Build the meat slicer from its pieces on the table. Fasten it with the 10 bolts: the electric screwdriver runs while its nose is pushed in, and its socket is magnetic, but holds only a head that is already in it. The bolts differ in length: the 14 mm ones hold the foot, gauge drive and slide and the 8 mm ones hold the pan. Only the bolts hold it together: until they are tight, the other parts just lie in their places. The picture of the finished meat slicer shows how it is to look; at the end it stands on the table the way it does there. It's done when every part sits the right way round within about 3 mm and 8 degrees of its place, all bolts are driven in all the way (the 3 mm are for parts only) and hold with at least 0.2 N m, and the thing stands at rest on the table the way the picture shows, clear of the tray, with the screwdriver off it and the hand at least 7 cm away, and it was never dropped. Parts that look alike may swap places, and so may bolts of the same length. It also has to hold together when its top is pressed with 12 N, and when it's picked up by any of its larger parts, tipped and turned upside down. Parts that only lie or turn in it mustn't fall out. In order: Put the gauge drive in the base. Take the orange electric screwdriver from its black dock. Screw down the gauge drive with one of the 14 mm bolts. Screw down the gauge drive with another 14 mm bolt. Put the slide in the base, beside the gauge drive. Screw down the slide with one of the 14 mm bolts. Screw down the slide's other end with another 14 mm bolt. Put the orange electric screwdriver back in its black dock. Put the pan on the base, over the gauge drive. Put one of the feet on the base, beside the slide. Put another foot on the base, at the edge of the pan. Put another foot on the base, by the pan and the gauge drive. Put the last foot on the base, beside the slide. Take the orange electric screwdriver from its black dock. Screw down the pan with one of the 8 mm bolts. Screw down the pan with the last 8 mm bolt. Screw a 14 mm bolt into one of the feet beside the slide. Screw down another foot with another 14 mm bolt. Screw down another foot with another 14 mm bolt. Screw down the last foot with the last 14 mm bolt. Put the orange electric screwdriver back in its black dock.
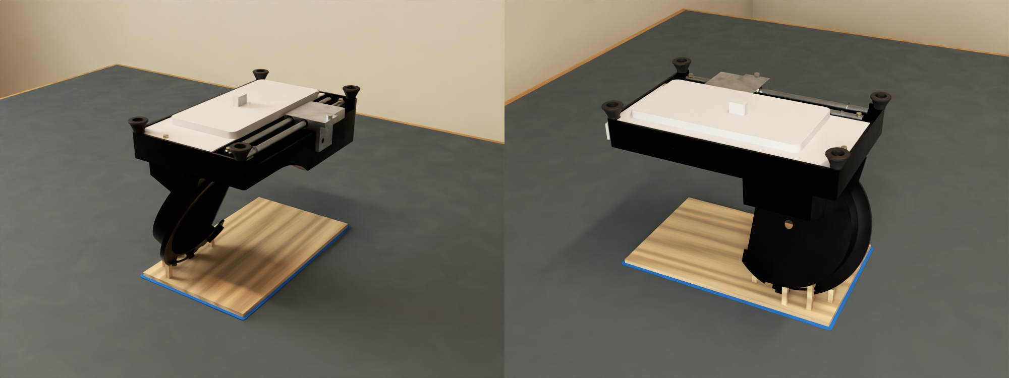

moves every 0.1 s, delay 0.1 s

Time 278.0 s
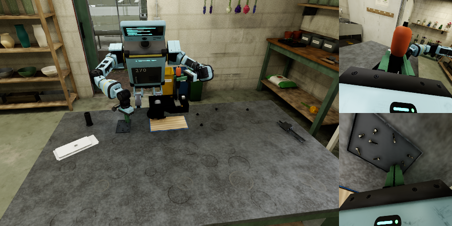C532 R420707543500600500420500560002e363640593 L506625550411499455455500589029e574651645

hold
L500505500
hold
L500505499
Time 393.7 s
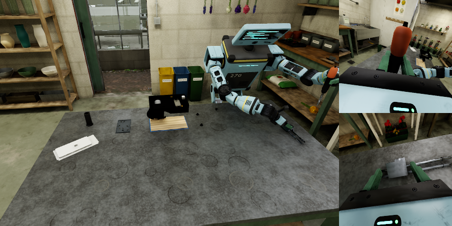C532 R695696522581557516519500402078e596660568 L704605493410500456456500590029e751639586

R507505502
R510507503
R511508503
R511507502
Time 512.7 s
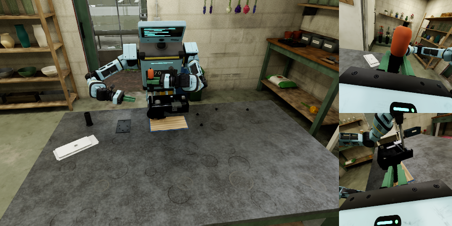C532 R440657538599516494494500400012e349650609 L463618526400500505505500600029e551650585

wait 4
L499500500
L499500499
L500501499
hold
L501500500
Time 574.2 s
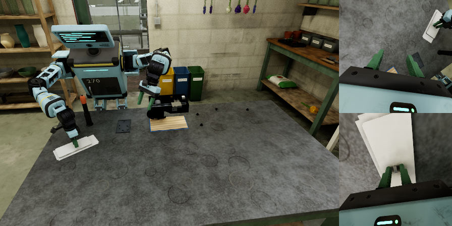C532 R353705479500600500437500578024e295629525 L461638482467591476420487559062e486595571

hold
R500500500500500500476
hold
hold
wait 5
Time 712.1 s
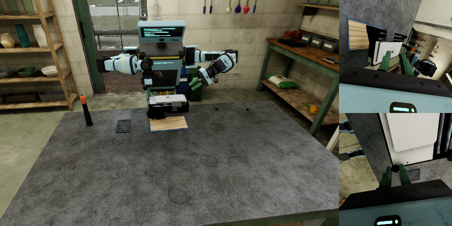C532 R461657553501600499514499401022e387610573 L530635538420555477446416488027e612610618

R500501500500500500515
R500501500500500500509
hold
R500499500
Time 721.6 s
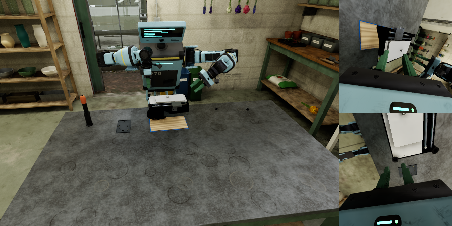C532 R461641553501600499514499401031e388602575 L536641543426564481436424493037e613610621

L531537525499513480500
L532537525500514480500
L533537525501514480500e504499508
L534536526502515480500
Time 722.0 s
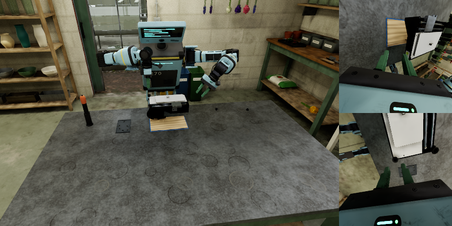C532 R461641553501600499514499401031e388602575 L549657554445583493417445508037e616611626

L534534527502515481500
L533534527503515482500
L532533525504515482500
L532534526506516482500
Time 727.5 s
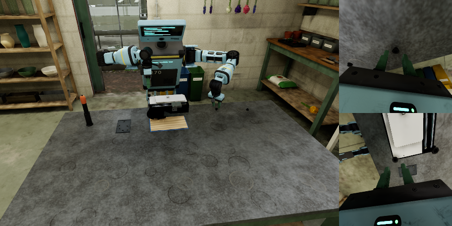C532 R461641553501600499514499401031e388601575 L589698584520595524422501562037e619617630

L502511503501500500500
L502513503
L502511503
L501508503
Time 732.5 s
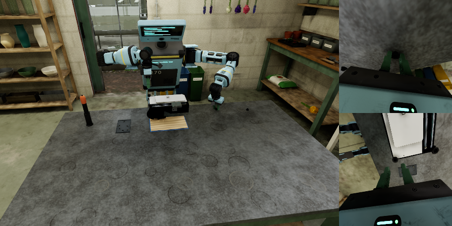C532 R461641553501600499514499401031e388601575 L590705586520595525421500562022e619620630

L498487500500499500500
L497480500500498500500
L495471499500496500500
L493465498500494500500e500487503
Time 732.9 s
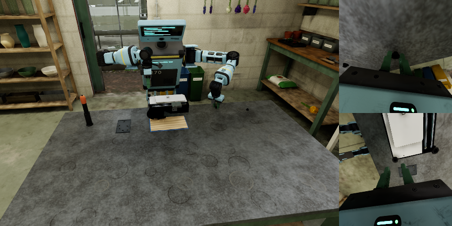C532 R461641553501600499514499401031e388601575 L589700586519595525421500561022e620619631

Re500500500 L490460497500492500500
L489457497500490501500e499486501
L488456497500490501500
L488454495499490500500
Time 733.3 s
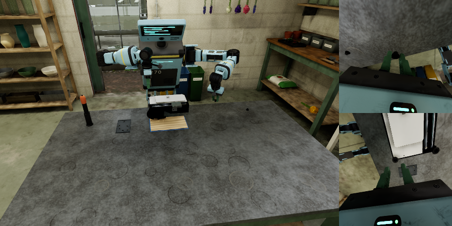C532 R461641553500600499513499401031e388600575 L585683585515595526414500551022e620614633

L488458496500490500500
L488457494500490501500e494483494
L486458494501491501500
L483461495501491500500
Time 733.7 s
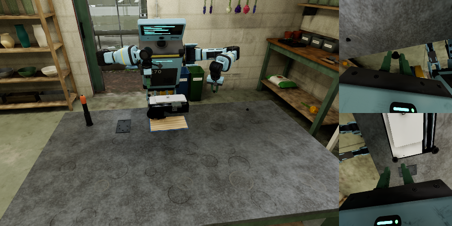C532 R461641553501600499514499401031e388600575 L580663583510596527407500537022e618606631

L477471492500490500500
L471482489500490500500
L465490486501491500500e482485476
L460496484501491501500
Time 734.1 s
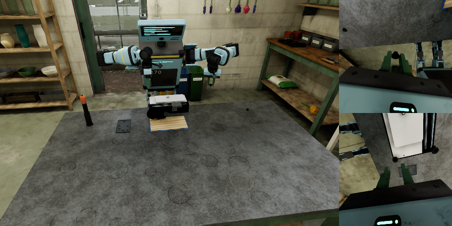C532 R461641553501600499514499401031e388600575 L570649580506596529403500523022e613600625

L458499483500490500500
L457501483500490500500
L457501483500491501500e474491473
L457501484500491501500
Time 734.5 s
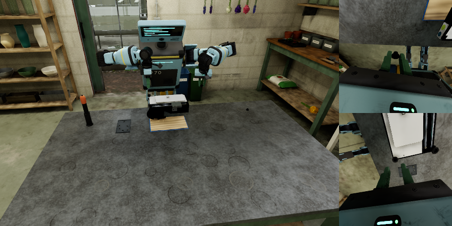C532 R461641553501600499514499401031e388601575 L551648572502595530400500508022e603595612

L457500484501490500500
L459500485501491500500
L462502487500492501500
L470505490500493501500
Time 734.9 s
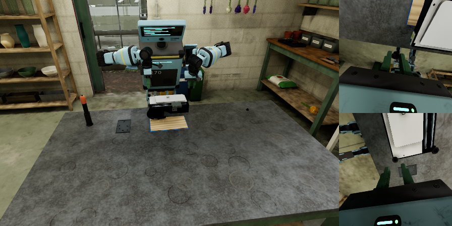C532 R461641553501600499514499401031e388601575 L532648565498595532400499494022e590593601

L479509492500495500500
L488511495500497500500
L495509498e496501497
L499506500
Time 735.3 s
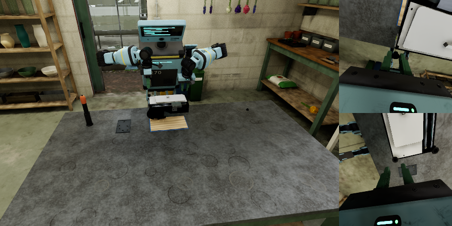C532 R461641553501600499514499401031e388601575 L522652562495595532401499486022e583594595

hold
hold
hold
hold
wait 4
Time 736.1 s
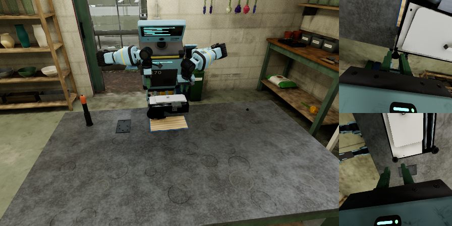C532 R461641553501600499514499401031e388601575 L522653562495595531401499486022e583594595

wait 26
L500503500
L500506500499500500500
L501507500
L501507500499500500500
L500506500
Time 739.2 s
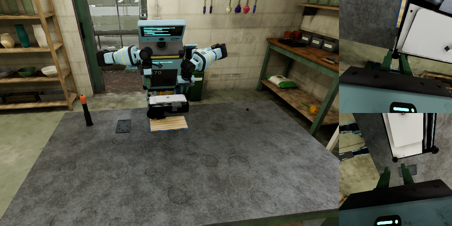C532 R461641553501600499514499401031e388601575 L522655562495595530401499486022e583595595

L500504500
L500503500
L500502500
hold
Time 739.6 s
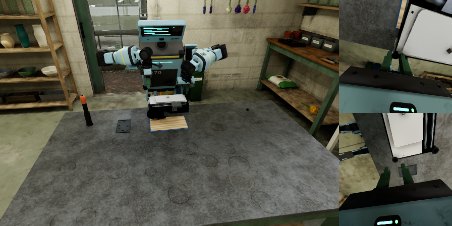C532 R461641553501600499514499401031e388601575 L522657562494595530401499486022e584596595

L500502500
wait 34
L500502500500500500507
hold
L500501500500500500515
L500501500500500500509
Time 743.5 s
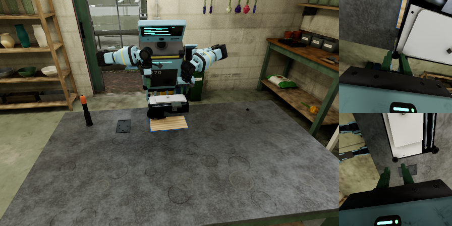C532 R461641553501600499514499401031e388601575 L522657562495595530401499486029e584596595

L500499500
L500498500
L500496499
L500492498
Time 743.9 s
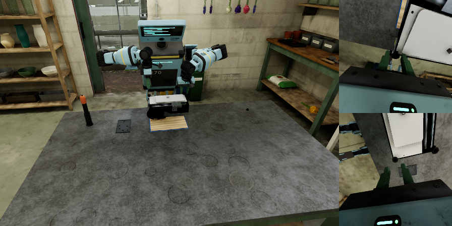C532 R461641553501600499514499401031e388601575 L522657562495595530401499486031e584596595

L500487497
L501481498
L501476499
L501473499
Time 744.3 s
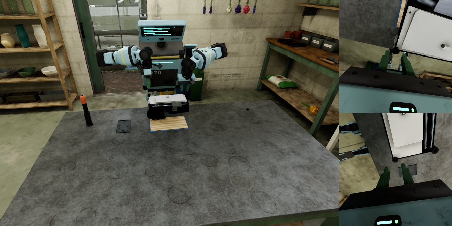C532 R461641553501600499514499401031e388601575 L522650561494595530401499486031e583593596

L501476500
L500483500
L500491500
L500496500
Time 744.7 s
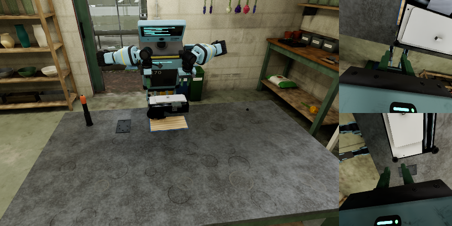C532 R461641553501600499514499401031e388601575 L523641561494595530401499486031e582590597

L500499500
hold
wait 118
B500501500
B500504500
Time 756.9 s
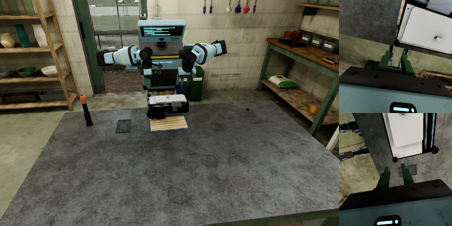C532 R461641553501600499514499401031e388601575 L523641561494595530401499486031e582589597

B500508500
B500512500
B500515500
B500518499
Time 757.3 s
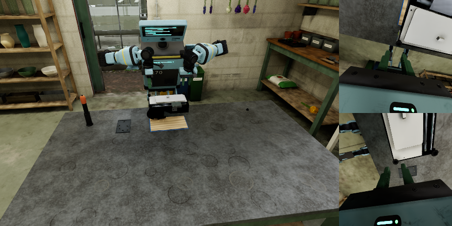C532 R464641554501600499514499401031e391601575 L526641561495595530401499486031e585589597

B499521499
B499524500
B499527500
B500530499
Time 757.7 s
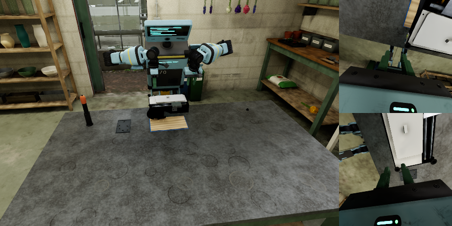C532 R473641555501600499513499401031e400601577 L534641562495595530401499486031e594589598

B500532499
B499533499
B499535499
B499536499
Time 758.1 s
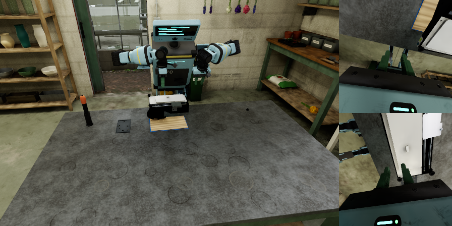C532 R487641556501600499513499401031e414601578 L548641563495595530401499486031e608589600

B499537500
B499538500
B499538499
B499538499
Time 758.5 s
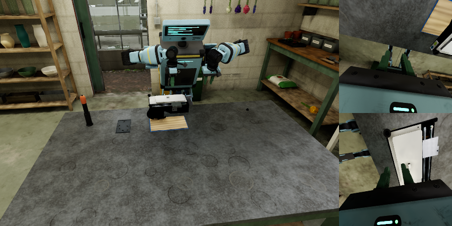C532 R503641558501600499513499401031e430601580 L564641565495595530401499486031e624589601

B499538499
B500536499
B500536499
B499534500
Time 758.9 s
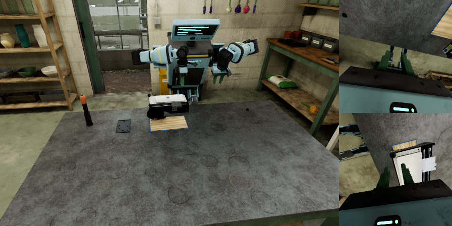C532 R520641560501600499513499401031e447601582 L581641567495595530401499487031e641589603

B499533500
B499531499
B499529499
B500527499
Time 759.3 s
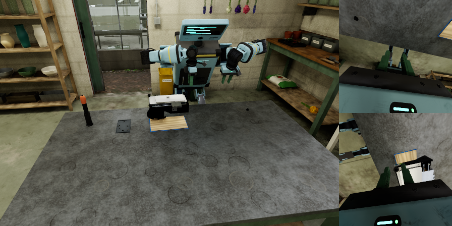C532 R534641562501600499513499401031e461601584 L595641569495595530401499487031e655589604

B500523500
B499521500
B499517500
B500514499
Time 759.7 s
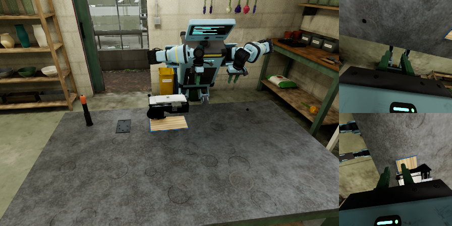C532 R545641563501600499512499401031e472601585 L606641570495595530401499487031e666589605

B500511499
B500508500
hold
hold
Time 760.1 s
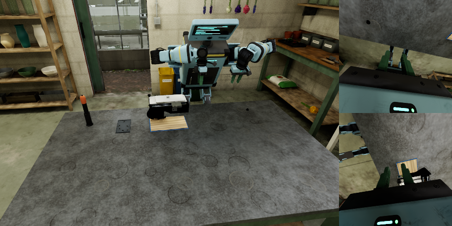C532 R550641563501600499512499401031e477601586 L611641570495595530401499487031e671589606

hold
hold
hold
hold
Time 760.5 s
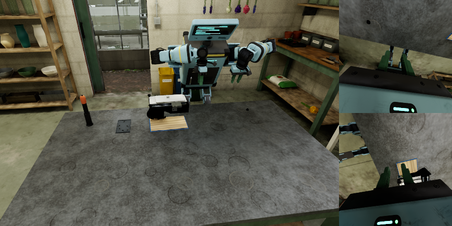C532 R549641563501600499512499401031e477601586 L611641570495595530401499487031e671589606

hold
hold
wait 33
L502503501500501500500
L505507502499503501497
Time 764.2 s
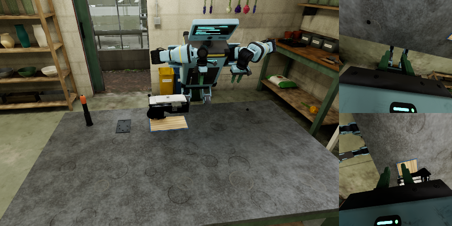C532 R550641564501600499512499401031e477601586 L611641570495595530401499487031e671589606

L510514503497505501507
L515522505496508502500
L520529508496511502500
L525534509494513502500
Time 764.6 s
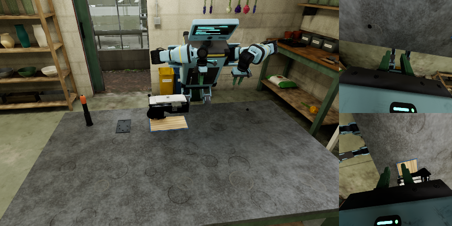C532 R550641564501600499512499401031e477601586 L615647572495596527400497495028e676592607

L527537510493514502500
L526536510494514502500
L526537510494515502500e524516518
L526537511494515502500
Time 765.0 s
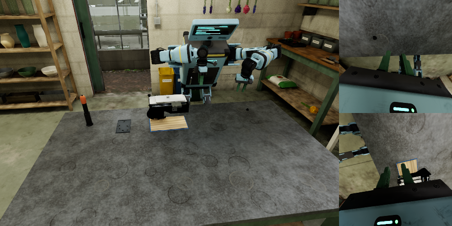C532 R550641564501600499512499401031e477601586 L628664576497598518402494519028e690602616

L526537511494514501500
L526536510494514500500
L526536510494515500500
L525536511494515500500
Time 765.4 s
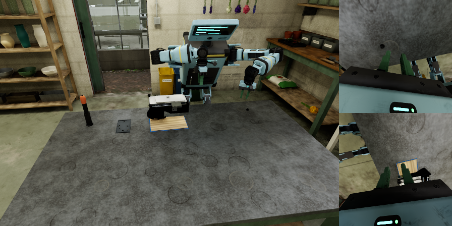C532 R550641564501600499512499401031e477601586 L638679580499599510408495539028e698609622

L523533510495513500500e515513521
L522529508495511500500
L518522506496509500500
L511516505498506500500
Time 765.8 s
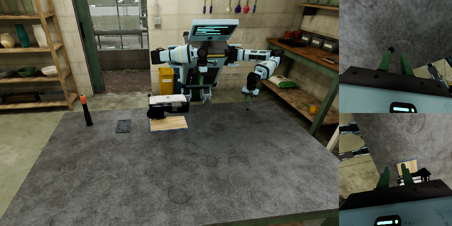C532 R550641564501600499512499401031e477601586 L649694584500600502418498557028e705616631

L505508502499503500500
L502503501
hold
hold
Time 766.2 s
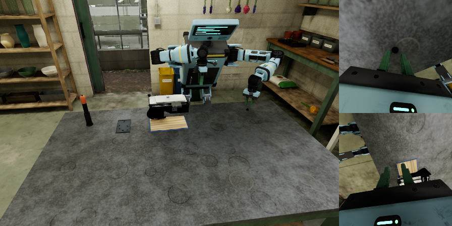C532 R550641564501600499512499401031e477601586 L652698586500600500422500562028e706618634

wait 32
L501502500
L501504500
L501507500
L500511500
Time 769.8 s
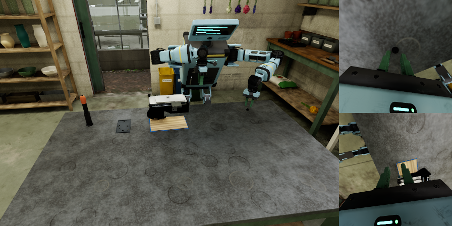C532 R550641564501600499512499401031e477601586 L652699586500600500421500562028e706618634

L500512500
L500511500
L500508500
L500505500
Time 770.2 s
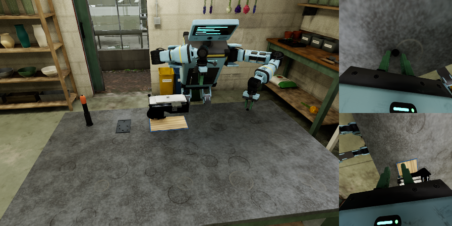C532 R550641564501600499512499401031e477601586 L652704586500600500422500562028e706620633

L500502500
hold
hold
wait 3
L500500500500500499494
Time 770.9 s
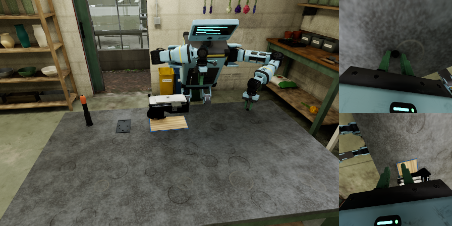C532 R550641564501600499512499401031e477601586 L652705586500600500422500562028e706621633

hold
L500500500500500500494
hold
L500500500500500500494
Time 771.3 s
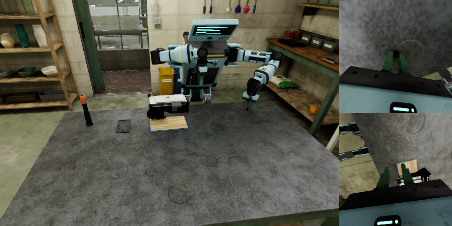C532 R550641564501600499512499401031e477601586 L652705586500600500421500562016e706621633

hold
hold
hold
L500500500500500500495
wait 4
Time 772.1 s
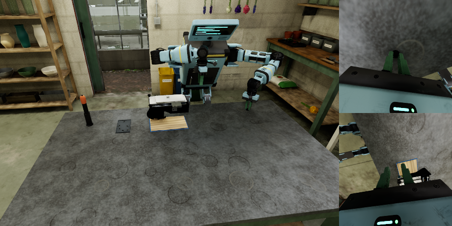C532 R550641564501600499512499401031e477601586 L652705586500600500421500562014e706621633

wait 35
R502499500500500497500 L500498500
R504498501501500493506 L500495500
R507496502502500488500 L497489499500499502500e501493502
R510493503502500482500 L492482498500498505500
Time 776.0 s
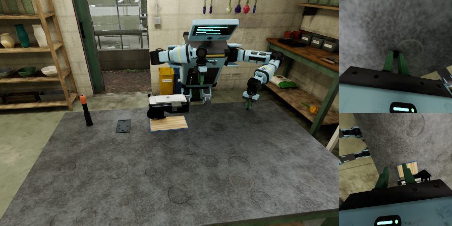C532 R551640564508600500512499401037e475602586 L652703586500600500421500562014e706620633

R513490504503500476500 L484474497499495509500
R515488505504500472500e474519509 L477468496499493514500
R516487505504500471500 L469464494500491518500
R516486505504500471500 L463462492500490522500
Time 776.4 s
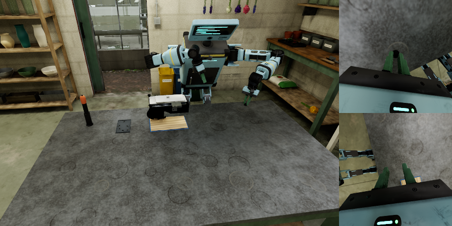C532 R557635566544590504512499401037e466609589 L644691584483599498417487555014e707617636

R515487505504500471500 L461461493501490523500
R515484505504500470500 L462459494502490524500
R514483506504500470500 L462461494503490524500
R513484506504499471500 L461462493503490524500
